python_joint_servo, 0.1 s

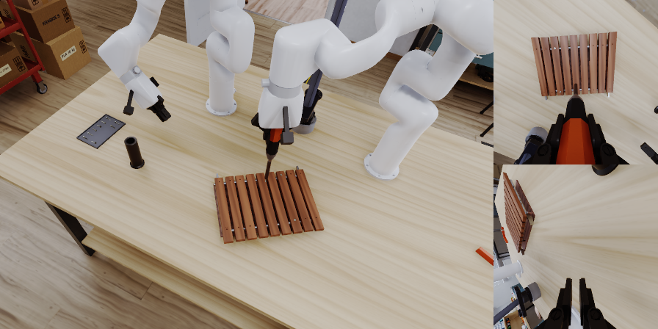R joints -25 -1 -25 147 29 70 -64, 288 -445 88, 3 68 -73, -7 -73 -68, 10. L joints 31 -3 15 110 1 73 -102, 378 -7 289, -1 0 -100, 53 -85 -1, 31. Camera 958 134 887, -59 -21 -78, -42 90 8
right.servo_j([-0.435, -0.009, -0.437, 2.574, 0.507, 1.224, -1.124])
right.gripper.move(0.010)
left.servo_j([0.539, -0.047, 0.270, 1.915, 0.015, 1.276, -1.778])
left.gripper.move(0.031)

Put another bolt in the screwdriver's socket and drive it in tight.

right.servo_j([-0.439, 0.009, -0.437, 2.510, 0.453, 1.167, -0.738])
left.servo_j([0.486, -0.143, 0.210, 2.014, 0.028, 1.271, -1.862])
left.gripper.move(0.000)
